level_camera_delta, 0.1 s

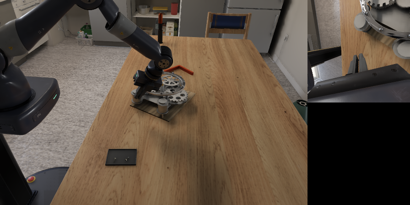R -66 549 834, -46 87 15, 87 42 24, 6. Base. Camera 1439, 0 57 82, 100 -1 0

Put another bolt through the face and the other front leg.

R503493529486491494494
